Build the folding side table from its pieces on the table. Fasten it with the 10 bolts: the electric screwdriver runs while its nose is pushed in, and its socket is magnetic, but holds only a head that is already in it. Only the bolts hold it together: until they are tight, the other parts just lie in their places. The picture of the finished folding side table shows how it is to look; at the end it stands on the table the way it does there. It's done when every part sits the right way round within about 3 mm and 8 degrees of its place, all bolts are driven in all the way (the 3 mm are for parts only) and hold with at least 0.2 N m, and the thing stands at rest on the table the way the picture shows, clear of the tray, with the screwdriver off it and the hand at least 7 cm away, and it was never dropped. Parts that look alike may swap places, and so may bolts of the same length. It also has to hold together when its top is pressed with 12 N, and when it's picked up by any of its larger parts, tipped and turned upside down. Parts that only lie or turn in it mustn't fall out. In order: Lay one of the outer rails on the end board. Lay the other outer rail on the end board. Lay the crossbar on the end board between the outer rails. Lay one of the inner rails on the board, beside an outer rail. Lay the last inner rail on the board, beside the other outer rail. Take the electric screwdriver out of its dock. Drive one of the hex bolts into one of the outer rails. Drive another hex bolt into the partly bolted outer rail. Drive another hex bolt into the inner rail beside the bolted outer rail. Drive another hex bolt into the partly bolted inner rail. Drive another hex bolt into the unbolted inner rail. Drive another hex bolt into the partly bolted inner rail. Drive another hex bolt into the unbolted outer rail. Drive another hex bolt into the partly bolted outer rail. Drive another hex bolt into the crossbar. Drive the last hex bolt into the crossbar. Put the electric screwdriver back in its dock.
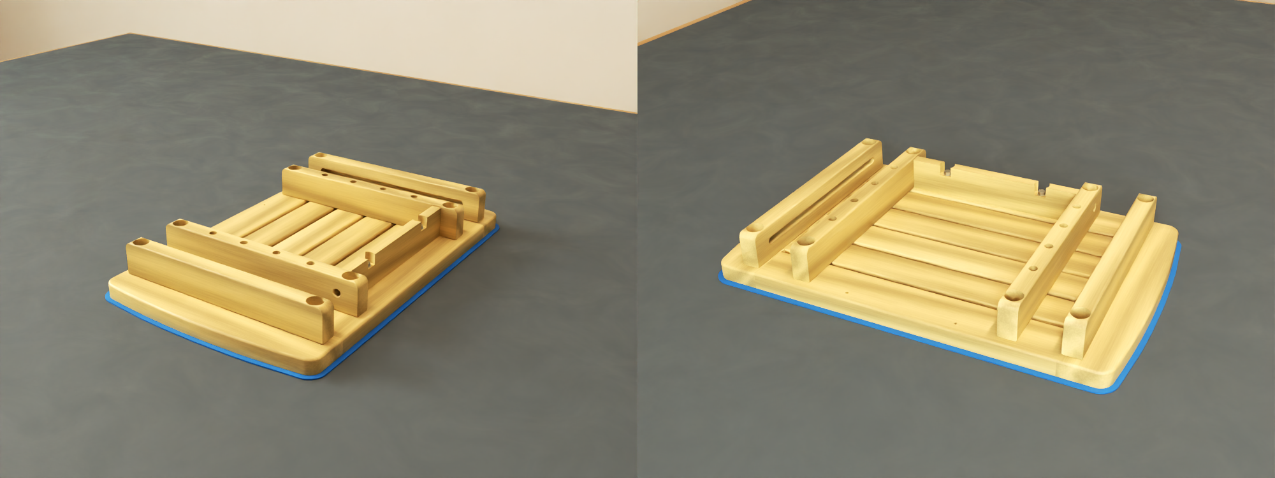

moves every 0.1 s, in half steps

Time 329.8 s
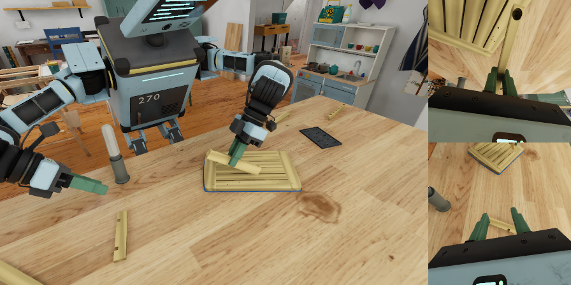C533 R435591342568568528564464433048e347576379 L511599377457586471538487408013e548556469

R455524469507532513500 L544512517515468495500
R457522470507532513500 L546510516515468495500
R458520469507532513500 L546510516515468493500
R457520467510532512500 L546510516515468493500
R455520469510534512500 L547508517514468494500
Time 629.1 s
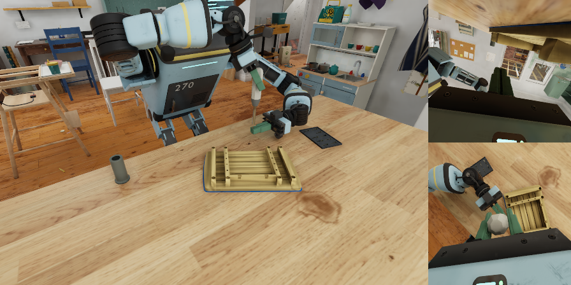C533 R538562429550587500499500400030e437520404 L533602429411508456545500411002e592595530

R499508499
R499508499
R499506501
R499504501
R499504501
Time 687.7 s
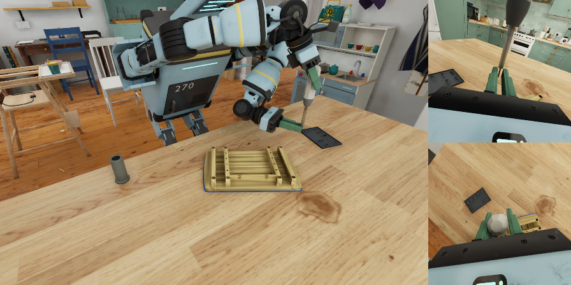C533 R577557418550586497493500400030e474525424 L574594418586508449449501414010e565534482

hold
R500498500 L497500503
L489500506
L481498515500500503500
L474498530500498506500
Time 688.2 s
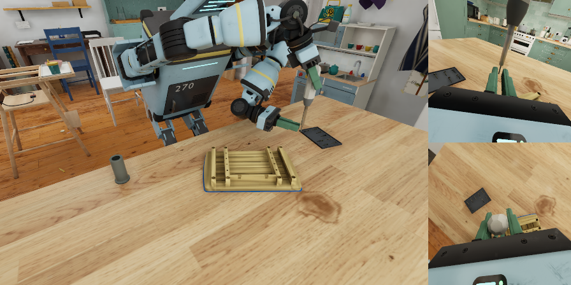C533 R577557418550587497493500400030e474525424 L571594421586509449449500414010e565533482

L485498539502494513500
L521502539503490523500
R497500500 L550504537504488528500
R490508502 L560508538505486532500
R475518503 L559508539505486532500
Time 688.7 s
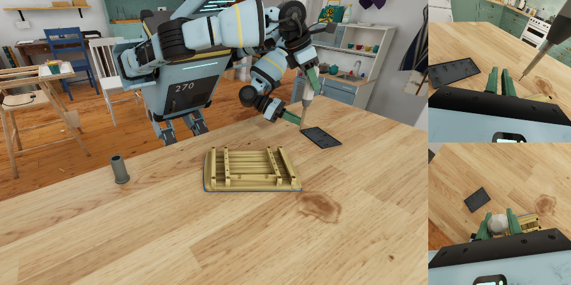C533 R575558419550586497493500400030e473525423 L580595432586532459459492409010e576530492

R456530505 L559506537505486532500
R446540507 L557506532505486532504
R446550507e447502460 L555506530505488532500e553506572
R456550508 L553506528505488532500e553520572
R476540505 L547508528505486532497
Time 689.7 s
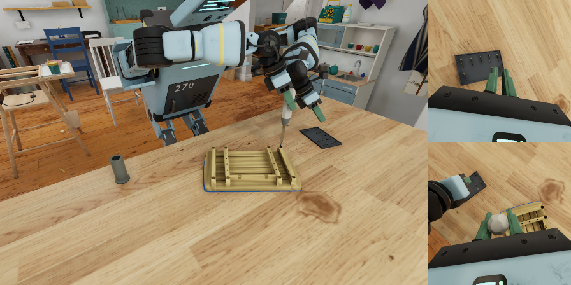C533 R563575420550586497493500400030e459528410 L603601445557580483492485401011e597533523

L516516507505488532504
L510518504505488532500
L506520503505486532500
L503522500505486532500
L500522497504488531500
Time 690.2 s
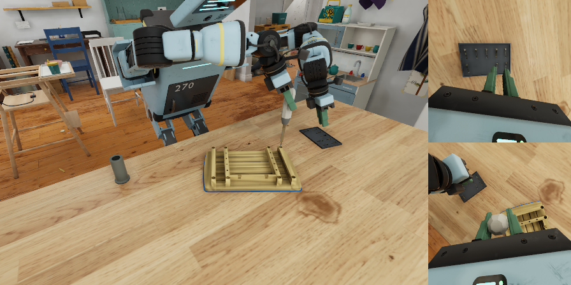C533 R563575420550586497493500400030e459528411 L605606446531595493509490401015e599537525

L500522497504488531500
L500522497505486532500
L498524496506486531503
L498532496505488527500
L497538497503492523495
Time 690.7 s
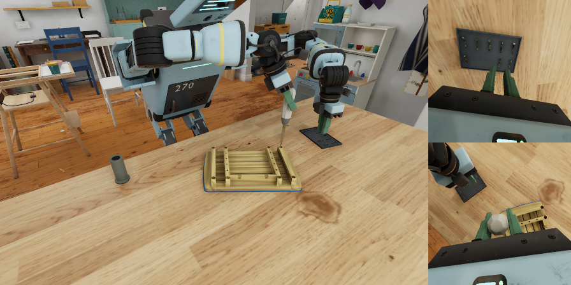C533 R563575420550586497493500400030e459528411 L605614445504600500523499403017e599544521

L499538499502496513500
L500532500
L500522500
L500514500
hold
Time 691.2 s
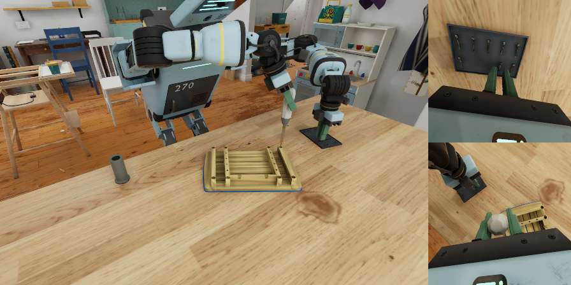C533 R563575420550586497493500400030e459528411 L605620445500600500524500403013e599549520

hold
hold
hold
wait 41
R499500501
R499502501
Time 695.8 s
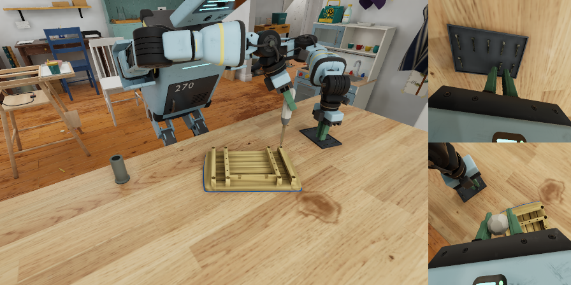C533 R563575421550586497493500400030e459528410 L605620445500600500524500403013e599549520

R500504500
R500506500
R500506500
R499504501
R500504503
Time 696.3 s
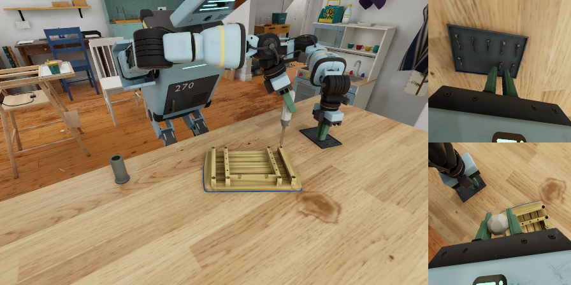C533 R563577421550586497493500400030e459529410 L605620445500600500524500403013e599549520

R501506501
R501506499
R500506500
R500508500
R499510499
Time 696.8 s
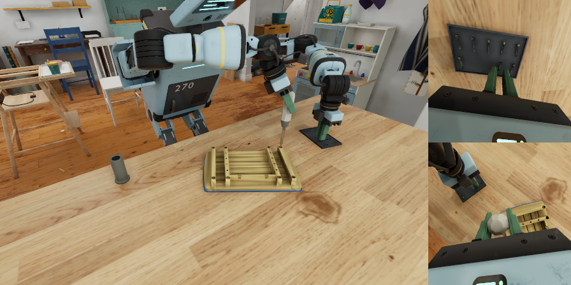C533 R563578421550586497493500400030e459529410 L605620445500600500524500403013e599549520

R499510499
R500510500
hold
R503508500
R500502500
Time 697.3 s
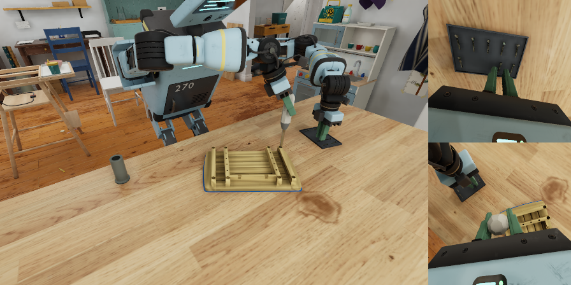C533 R563580421550587497493500400030e460530410 L605620444500600500524500403013e599549520

R499502501
R499504501
R500504500
R500502500
hold
hold
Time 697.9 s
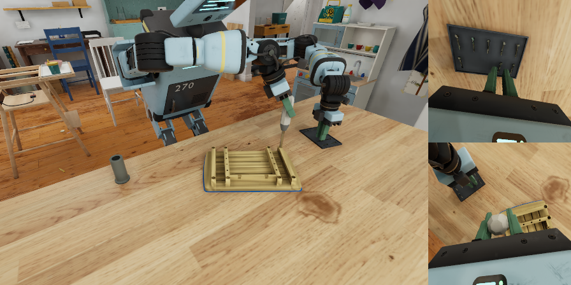C533 R563581421550587497493500400030e460531410 L605620445500600500524500403013e599549520

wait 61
L501502501
R500500500 L501506501
R500502500 L501510501
R500502500 L500510500500502500500
R499502501 L500512500
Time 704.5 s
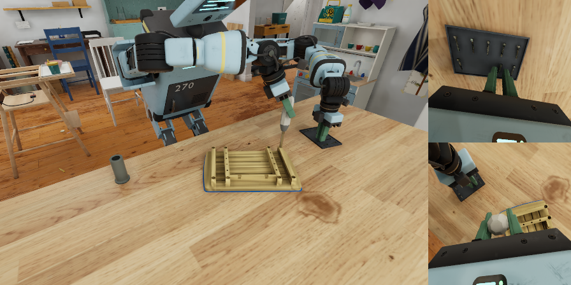C533 R563581421550587497493500400030e460531410 L605622445500600500523500403013e599550520

R499504501 L500512500
R500506500 L500512500
R501510501 L500508500
R501512501 L501506501
R500512500
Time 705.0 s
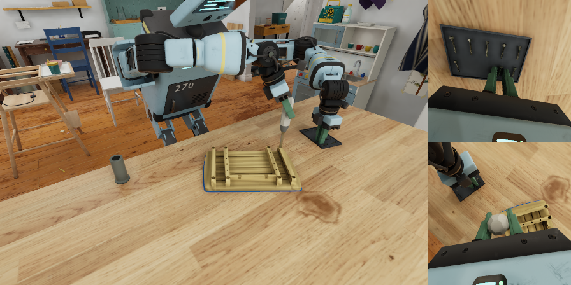C533 R563582421550587496493500400030e460531410 L605624445500600500523500403013e599551519

hold
hold
hold
R501510501
hold
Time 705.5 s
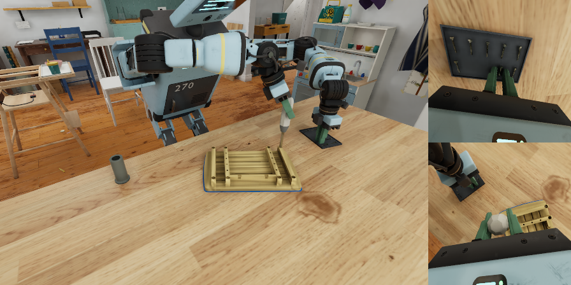C533 R563582421550586496493500400030e459531409 L605624445500600500523500403013e599551520

hold
hold
R501510501
hold
hold
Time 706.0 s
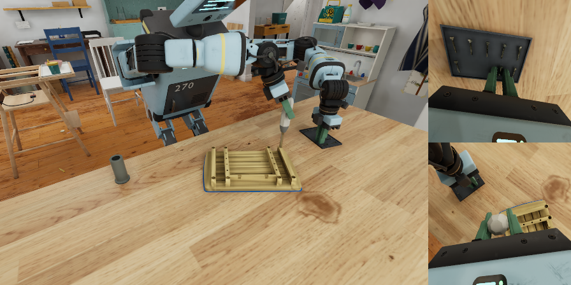C533 R563583421550586496493500400030e460531409 L605624445500600500523500403013e599551520

hold
R501510501
hold
R500510500
hold
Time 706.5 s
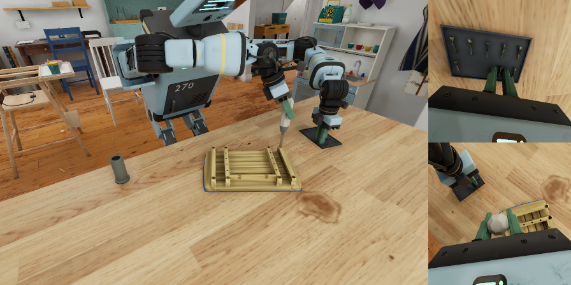C533 R563583421550586496493500400030e459532409 L605624445500600500523500403013e599551520

R501512499
hold
hold
R501512501
hold
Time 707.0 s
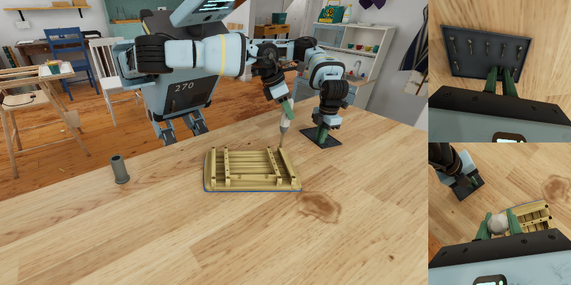C533 R563583421550586497493500400030e460532409 L605624445500600500523500403013e599551520

hold
hold
R501512501
hold
hold
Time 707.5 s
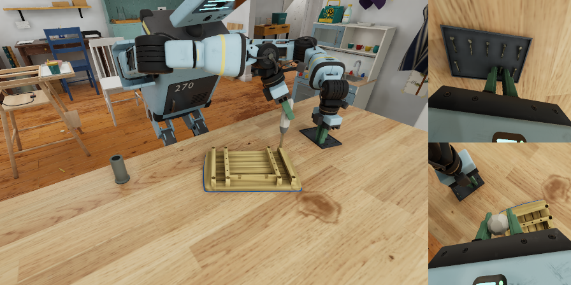C533 R563583421550586496493500400030e460532409 L605624445500600500523500403013e599551520

hold
hold
hold
hold
R500512500
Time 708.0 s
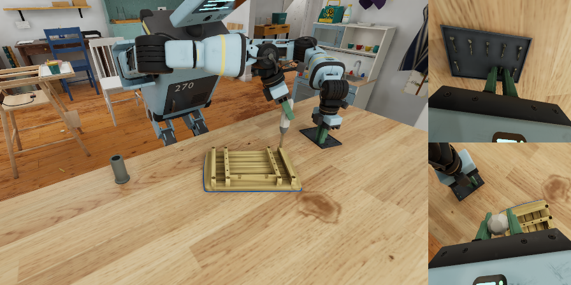C533 R563583421550587496493500400030e460532409 L605624445500600500523500403013e599551520

hold
hold
hold
R501512501
hold
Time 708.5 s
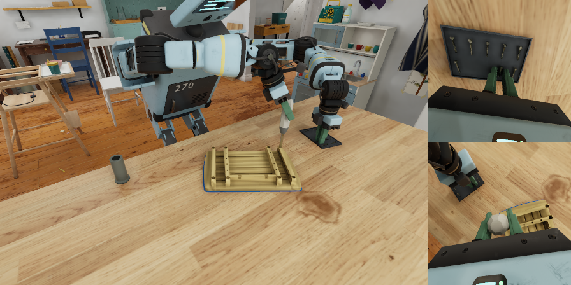C533 R563584421550586496493500400030e459532409 L605624445500600500523500403013e599551520

R500512500
hold
hold
R501512501
hold
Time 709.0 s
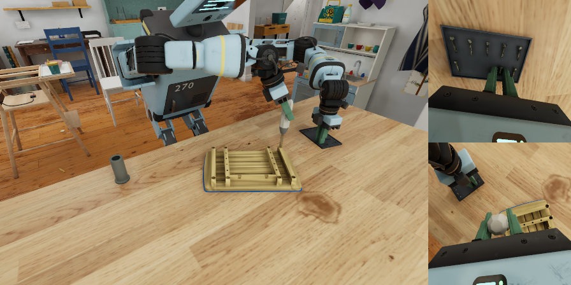C533 R563584421550586496493500400030e459532409 L605624445500600500523500403013e599551520

hold
hold
hold
hold
hold
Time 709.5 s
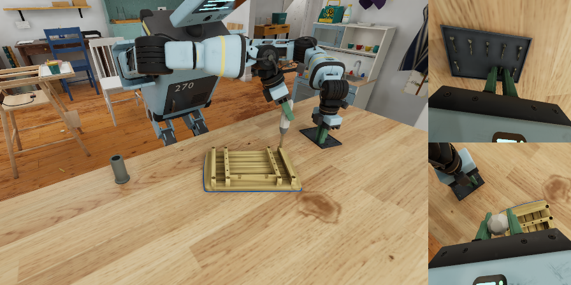C533 R563584421550586497493500400030e459532409 L605624445500600500523500403013e599551520

hold
hold
hold
hold
hold
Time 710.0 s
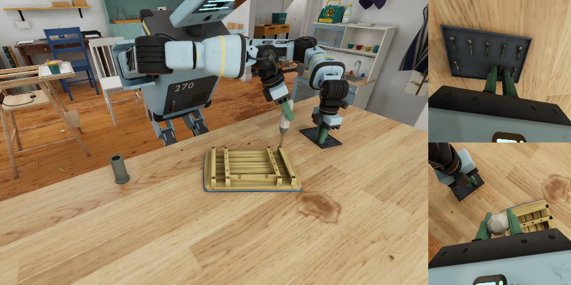C533 R563584421550586496493500400030e460532409 L605624445500600500523500403013e599551520

hold
hold
hold
hold
hold
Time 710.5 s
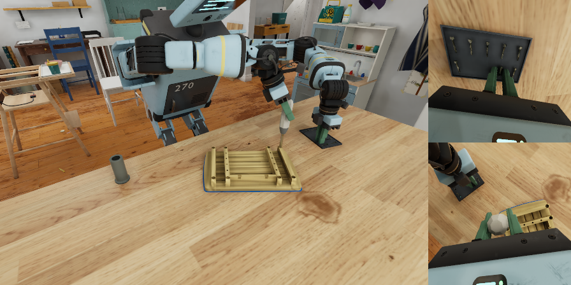C533 R563584421550586496493500400030e460532409 L605624445500600500523500403013e599551520

hold
hold
hold
hold
hold
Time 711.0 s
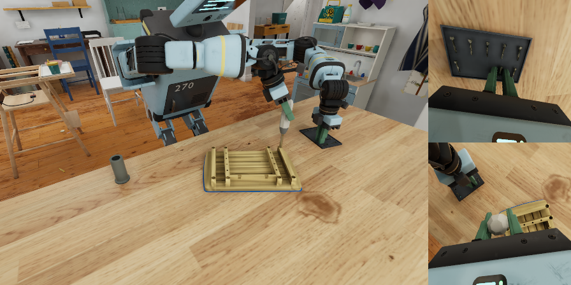C533 R563584421550586496493500400030e460532409 L605624445500600500523500403013e599551520

hold
hold
hold
hold
hold
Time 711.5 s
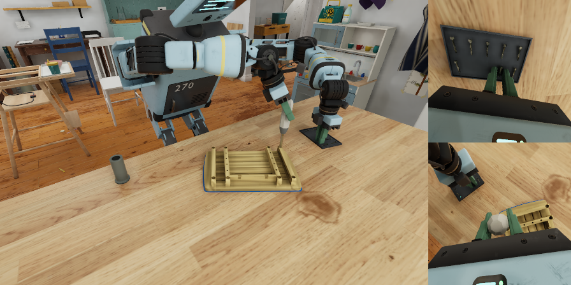C533 R563584421550586496493500400030e460532409 L605624445500600500523500403013e599551520

hold
hold
hold
hold
hold
